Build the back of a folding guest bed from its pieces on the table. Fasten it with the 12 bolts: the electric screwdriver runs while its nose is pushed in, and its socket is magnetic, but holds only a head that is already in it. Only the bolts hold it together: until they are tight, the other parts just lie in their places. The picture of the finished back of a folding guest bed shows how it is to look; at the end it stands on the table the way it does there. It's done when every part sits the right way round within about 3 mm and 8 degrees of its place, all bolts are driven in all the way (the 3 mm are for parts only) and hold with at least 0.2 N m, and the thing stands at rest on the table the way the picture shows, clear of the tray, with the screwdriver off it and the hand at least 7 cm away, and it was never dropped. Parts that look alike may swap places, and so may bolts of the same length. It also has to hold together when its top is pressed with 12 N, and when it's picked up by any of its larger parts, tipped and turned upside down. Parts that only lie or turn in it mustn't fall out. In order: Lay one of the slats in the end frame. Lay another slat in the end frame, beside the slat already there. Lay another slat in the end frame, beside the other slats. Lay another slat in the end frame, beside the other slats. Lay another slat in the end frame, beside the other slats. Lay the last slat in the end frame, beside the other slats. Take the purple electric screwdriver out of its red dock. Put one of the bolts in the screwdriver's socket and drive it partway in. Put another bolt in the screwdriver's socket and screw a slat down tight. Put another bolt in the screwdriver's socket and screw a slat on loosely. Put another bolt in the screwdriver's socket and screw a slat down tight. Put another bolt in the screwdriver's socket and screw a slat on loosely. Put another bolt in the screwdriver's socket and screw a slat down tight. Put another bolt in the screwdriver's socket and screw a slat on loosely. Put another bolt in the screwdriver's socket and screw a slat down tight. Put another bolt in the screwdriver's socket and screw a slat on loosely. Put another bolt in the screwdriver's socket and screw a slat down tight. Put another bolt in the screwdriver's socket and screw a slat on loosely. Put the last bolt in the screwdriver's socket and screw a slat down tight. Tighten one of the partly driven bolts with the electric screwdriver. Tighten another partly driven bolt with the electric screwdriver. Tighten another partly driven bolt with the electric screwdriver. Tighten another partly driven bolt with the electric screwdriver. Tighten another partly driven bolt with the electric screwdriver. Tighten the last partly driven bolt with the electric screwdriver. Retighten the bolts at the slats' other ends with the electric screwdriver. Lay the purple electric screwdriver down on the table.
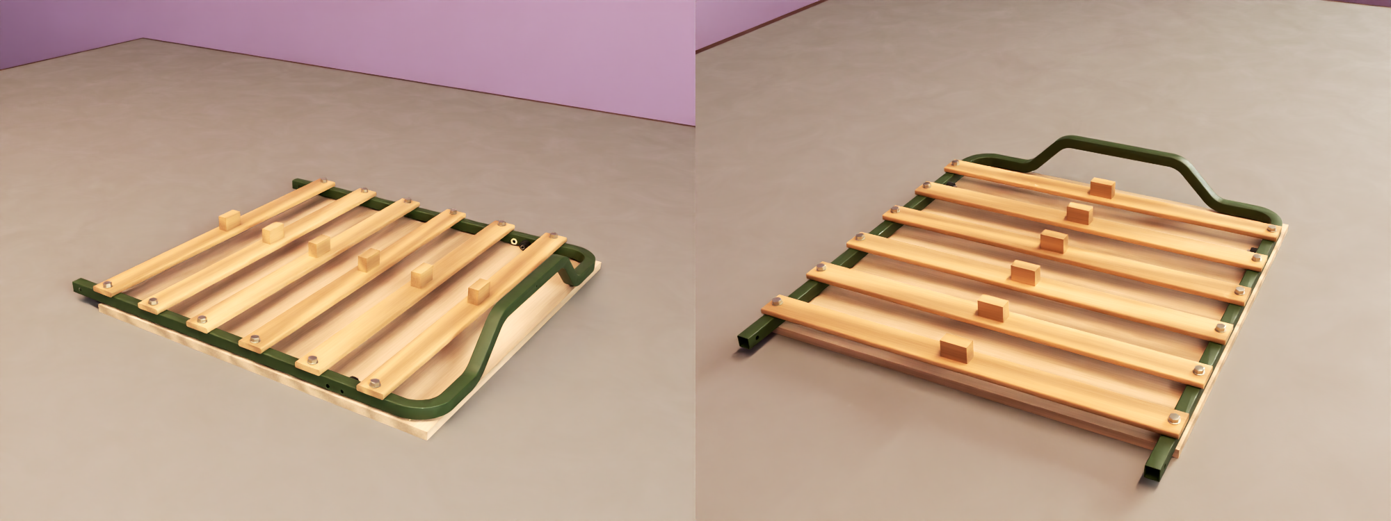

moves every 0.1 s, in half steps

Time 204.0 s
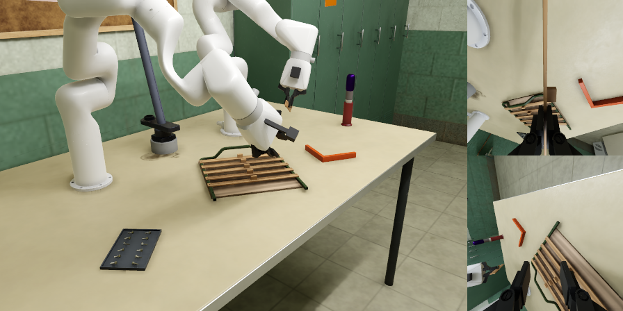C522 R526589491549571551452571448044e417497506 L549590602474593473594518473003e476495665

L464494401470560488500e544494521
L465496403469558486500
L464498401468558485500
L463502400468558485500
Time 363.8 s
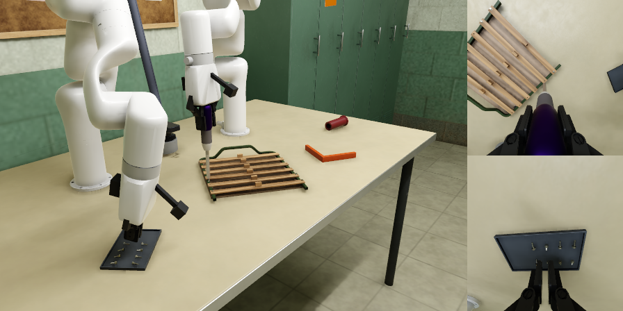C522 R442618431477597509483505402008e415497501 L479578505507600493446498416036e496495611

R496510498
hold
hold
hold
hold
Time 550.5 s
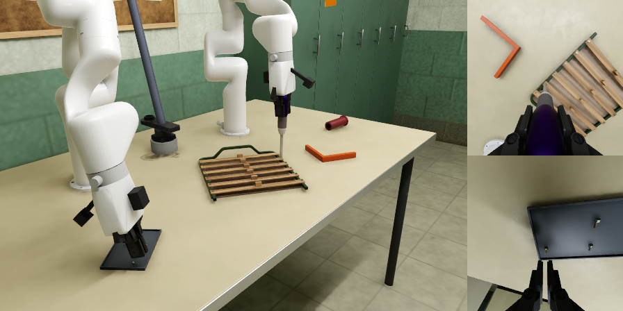C522 R448619417524597492517504598006e410496499 L538584553507600495446500416035e503489652

hold
hold
hold
L501502502
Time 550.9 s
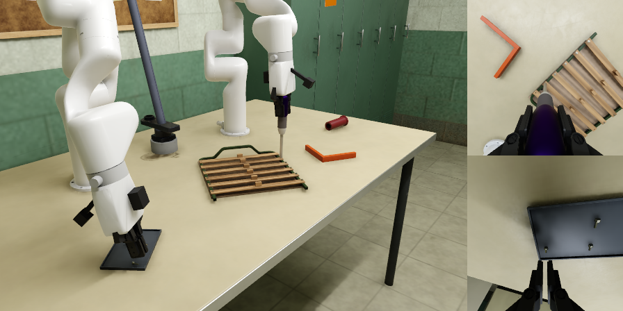C522 R448619417524597492517504598006e410496499 L538584553507600495446500416035e503489652

L501496502
L500496500
hold
L500500500
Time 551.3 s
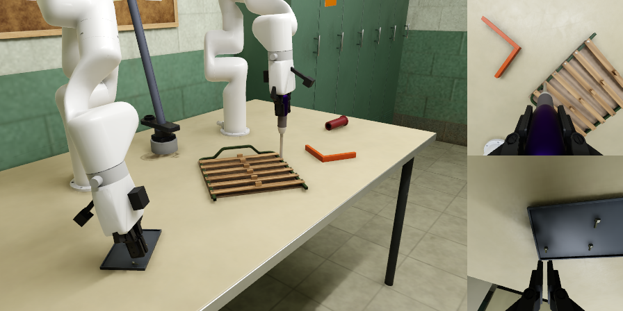C522 R448619417524597492517504598006e410496499 L538583553507600495446500416035e503489653

hold
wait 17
R500502500 L500500497503500500500
R500504500 L503500490506500501500
R500508500 L506502478514500502500
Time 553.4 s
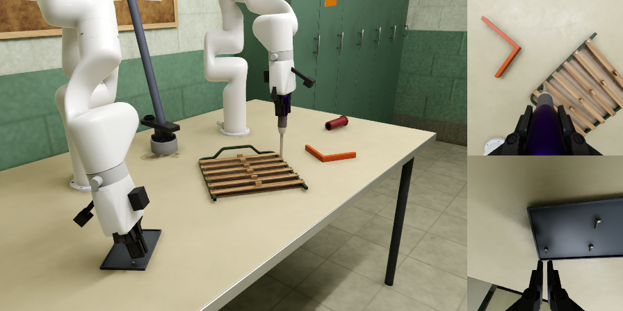C522 R448619417524597492517504598006e410496499 L538583553507600497446501416035e503489651

R501514502 L509504465524500504500
R501518502 L510508454531500507500
R501518502 L512512447537500509500
R499516498 L511514446539500508500
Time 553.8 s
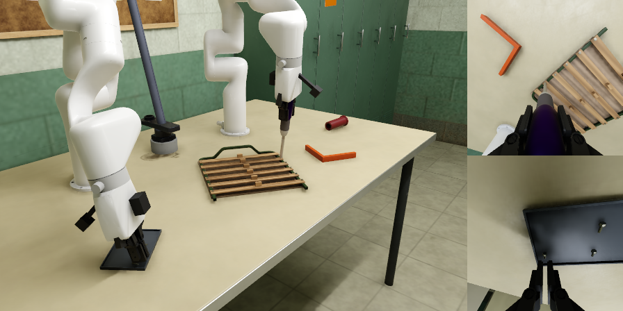C522 R448622417524597492517504598006e412497498 L540584544501598519446516418035e503490626

R500512500 L511516449535500506500
R501506502 L508512458526502505500
R504502502 L508506468518502504500
R502504506 L502494480508500501500
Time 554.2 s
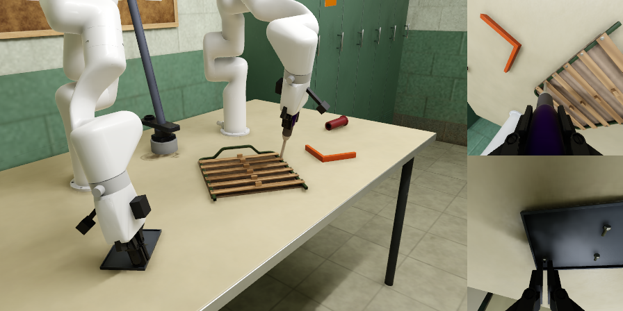C522 R448624417524597492517504598006e413498497 L542587535497592540444531423035e504499603

R502504506 L498484491503500500500e495508486
R501504504 L494480495
R501504504 L494484499
R500504503500498500494 L497488500
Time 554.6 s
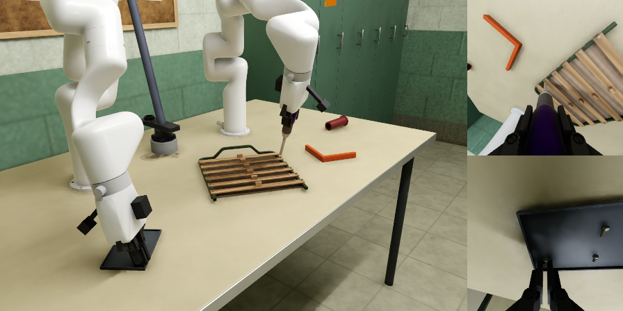C522 R448625418524597492517504598006e413498497 L541584534497591541444532424035e503500602

R500504503
hold
hold
hold
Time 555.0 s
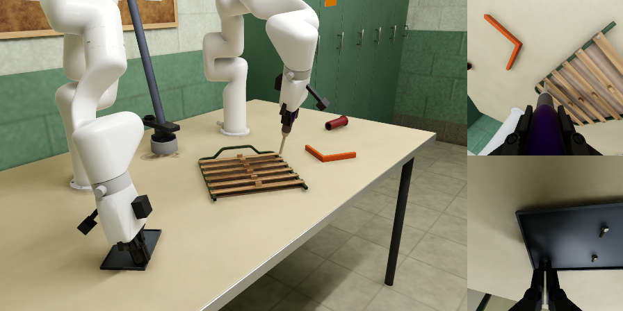C522 R448625418524597492516504599002e413498497 L541583534497591541444532424035e503500602

hold
hold
hold
hold
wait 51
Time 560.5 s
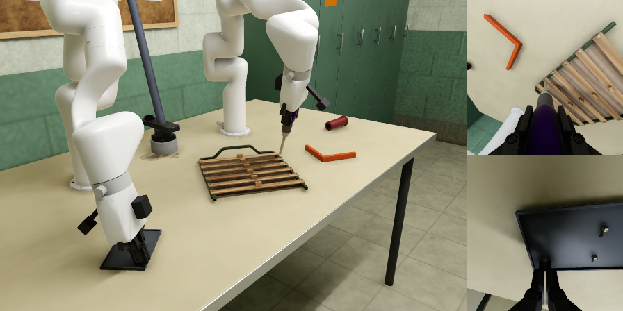C522 R448625418524597492516504599002e413498497 L541583534497591541444532424035e503500602

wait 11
R500500500 L497494500
R498494501 L492490496
R498482501500498500500 L479482486499498498500
R501470502500492500500 L462476477495494496500
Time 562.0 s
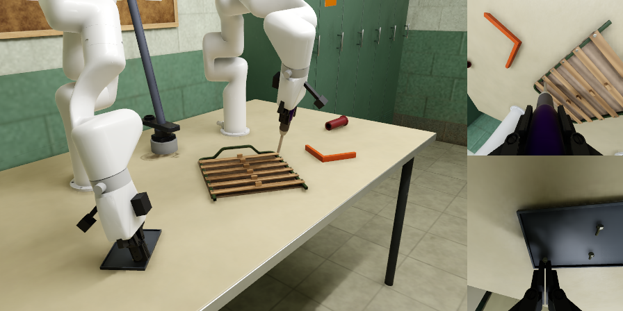C522 R448622418524597492515504599002e412497498 L538581532497592540445532423035e502500603

R503468508500476500500 L442472464492492493500
R503474520500460497500 L426472454488490491500
R502484532499442496500 L410474449487490493500
R503492540498428494500 L408472447487490493500
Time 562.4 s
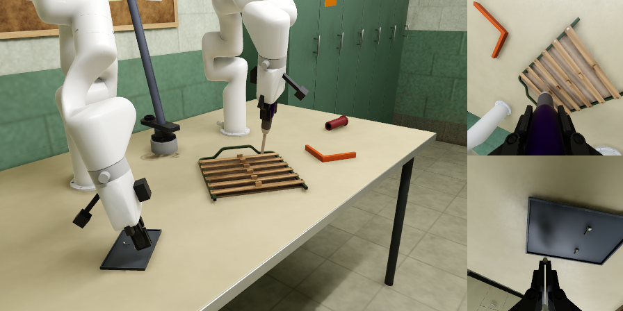C522 R449618424527596500481505598002e407495501 L521576523500595531453528416035e499499604

R504496545495420491500 L411472450487488493500
R505498542496420488500 L411476450488488494500
R504498545495418484500 L408474447485488494500
R504500545494418482500 L407476446487488493500
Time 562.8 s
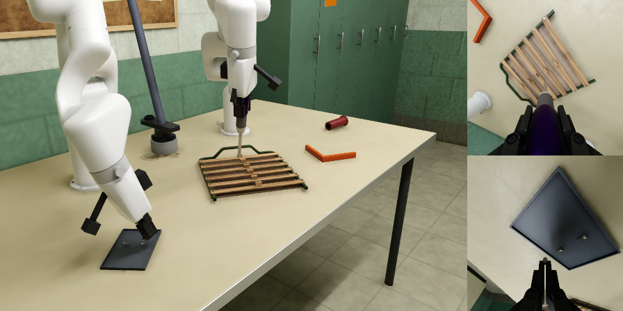C522 R451617433532594514431514571002e404493501 L502570512502598522462521410035e494499604

R504498545493420478500 L408476447485488494500
R504498548492420476500 L404474448486488495500
R504498545491422472500 L408472450486488495500
R503498543490424470500 L411476450486488495500
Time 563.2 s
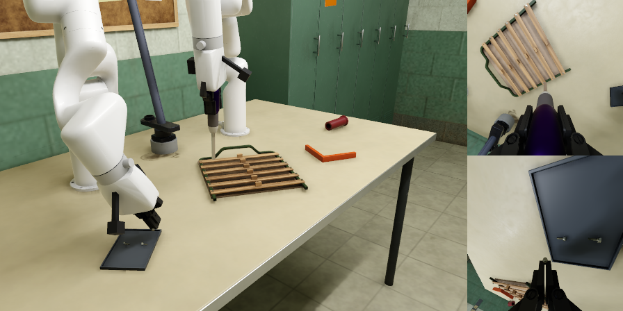C522 R452617444537589528407533519002e402493501 L482565501504599512471513405035e489502600

R500498543490424467500 L407478448486488495500
R503498543487426464500 L408480450486488495500
R502500544488426461500 L415484452486488495500
R504500545488428459500 L428492457486490495500
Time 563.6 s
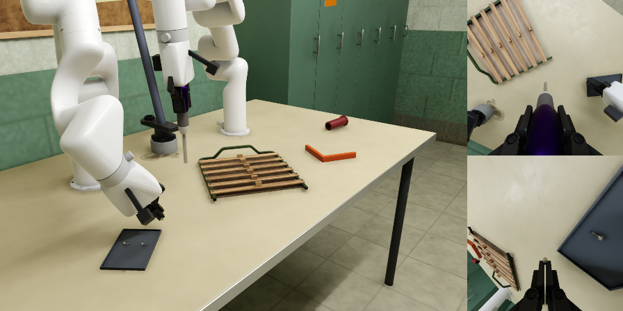C522 R452616452541583539419552473002e401493500 L465562493507600504479505402035e482509593

R503498543486430455500 L447504468489492499500
R503498543484434454500 L466516479
R503498543485436451500 L483518488497498500500e486508498
R503500543485436448500 L495520496
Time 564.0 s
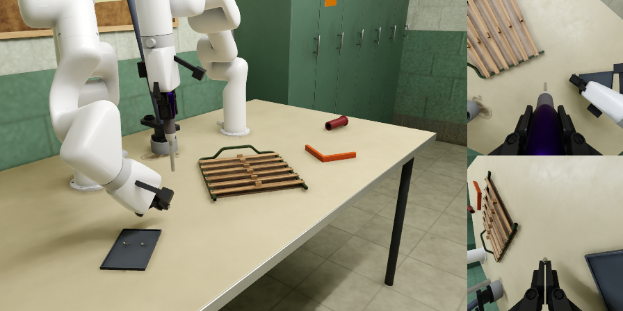C522 R453616463545572552470567432002e401494498 L456565488508600500483501401035e478514590

R504500545484438447500 L499510498
R504498545481440443500 L504504499
R504496545482442441500
R503498546482444441500
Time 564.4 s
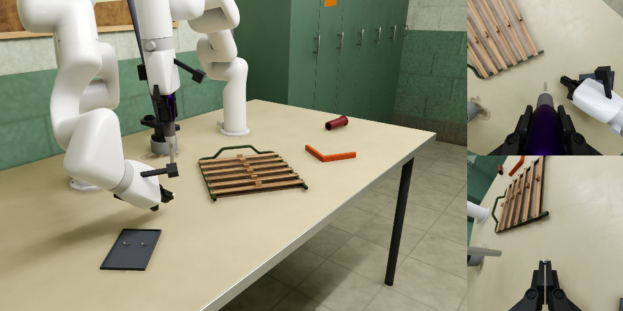C522 R453616472547561563529557423002e401495496 L457567488508600499483501401035e478514590

R504498545482448438500
R504496545481450433500
R502498539481456436500
R504500538482460441500
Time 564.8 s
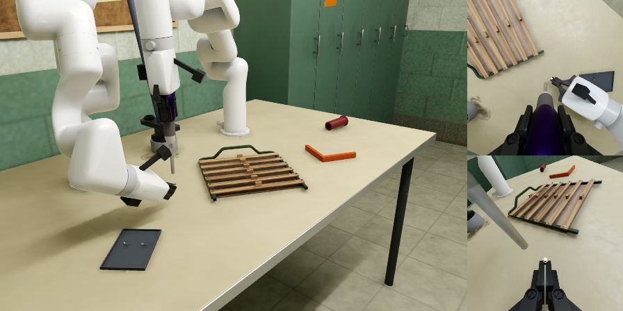C522 R454616481549549572573521435002e402496492 L457567488508600499483501401035e478514590

R503498530485468451500
R500500520491480466500
R500500510495490481500
R499500506498494491500
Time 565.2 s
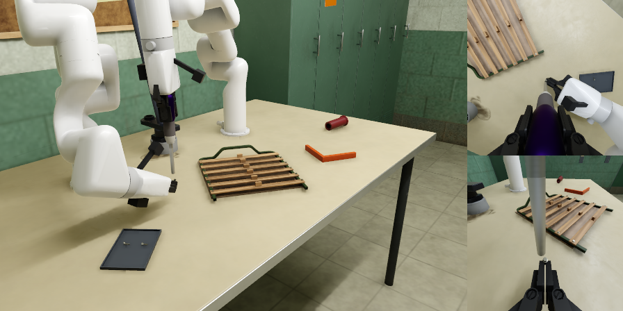C522 R454616485549543575584500445002e403498490 L457567488508600499483501401035e478514590

hold
hold
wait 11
L500500500
L500504500
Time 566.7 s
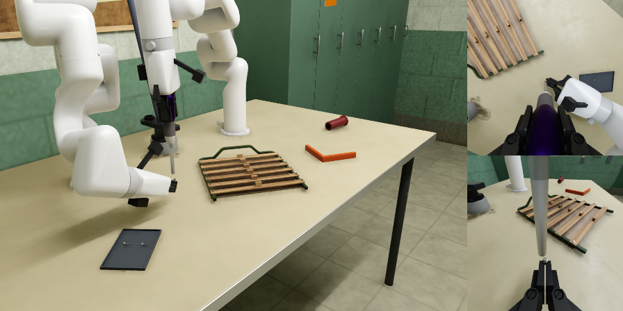C522 R454616485549543576584500446002e403498490 L457567488508600499483501401035e478514590

L503510500
L504514499
L504516499
L502512499
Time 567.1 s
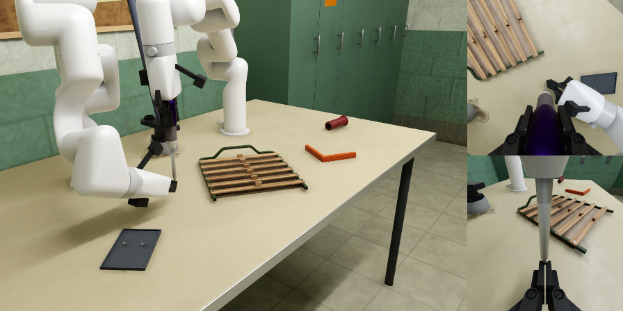C522 R454616485549543576584500446002e403498490 L457570487508600500483501401035e478513591

L500506500497500500500
L499502498
L500502500
hold
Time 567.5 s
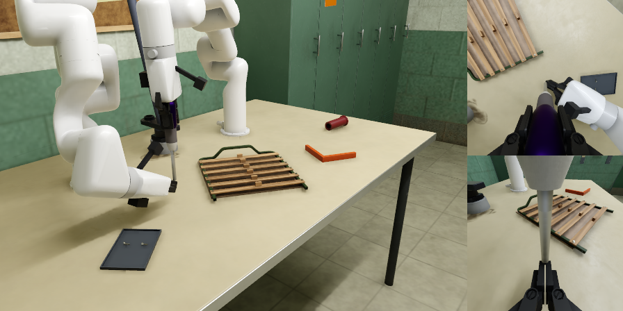C522 R454616484549543576584500446002e403498490 L457571487508600498483500401035e478513591

hold
hold
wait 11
R500500500500500500514
R500500500500500500509
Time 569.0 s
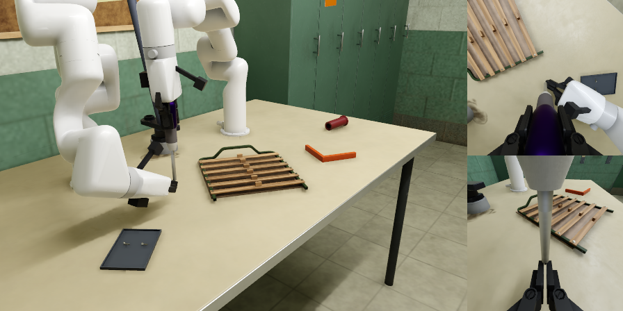C522 R454616484549543576584500446004e403498490 L457571487508600499483500401035e478512592

hold
hold
hold
hold
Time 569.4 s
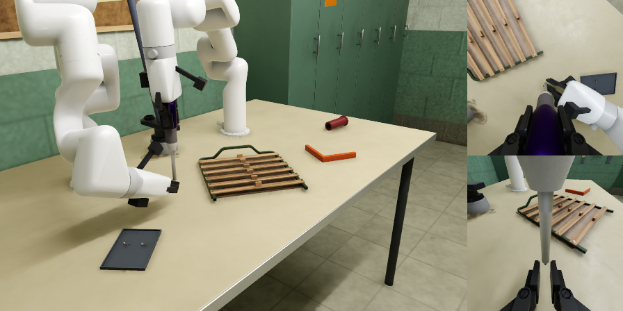C522 R454616485549543576584500446015e403498490 L457571487508600498483500401035e478512592

hold
R498498497
R495496491 L500494500
R490490480501504504500 L500486503
